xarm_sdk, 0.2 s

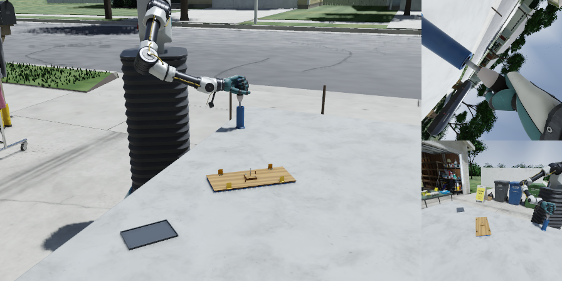R 443 -397 205, 86 -50 -6, 50 86 -3, 0, tips 35 64 102, 20 38 67, 6 36 67, -9 33 62, -23 35 56. Base. Camera 90 -2349 692, 7 93 -35, 100 -8 -1
arm.set_servo_cartesian([442.7, -397.0, 205.0, -153.9, 86.3, 176.0])
arm.set_gripper_position(0)
arm.move_thumb(35.0, 64.0, 102.4)
arm.move_index(20.1, 37.8, 66.9)
arm.move_middle(5.5, 35.9, 67.4)
arm.move_ring(-9.3, 32.8, 62.4)
arm.move_little(-22.9, 34.6, 56.1)
base.move(0.0, 0.0, 0.0)

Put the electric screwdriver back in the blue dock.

arm.set_servo_cartesian([442.7, -396.0, 187.3, -157.2, 85.7, 172.7])
arm.move_thumb(34.7, 64.9, 101.9)
arm.move_index(20.9, 46.8, 59.0)
arm.move_middle(4.9, 44.9, 61.3)
arm.move_ring(-9.2, 42.6, 50.4)
arm.move_little(-22.0, 43.0, 52.2)
base.move(0.0, 0.1, 0.0)
